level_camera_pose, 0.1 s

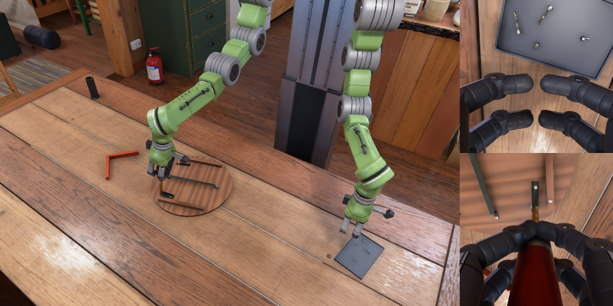R -235 798 777, -18 97 16, -35 8 -93, 0, tips 19 -5 145, 18 6 145, -18 8 145, -18 -11 146. L 377 879 605, -1 100 1, -48 0 -88, 5, tips 18 10 131, 18 -11 131, -18 -10 130, -18 10 131. Base. Camera 1710, 0 68 74, 100 0 0
R441700444482597516465508407000t500500500i500500500m500500500r500500500 L594720401499600501452500412005t500500500i500500500m500500500r500500500 B500500500

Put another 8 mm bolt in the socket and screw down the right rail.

R445701442473594522464511407000t499509496i500487494m500487493r500514494
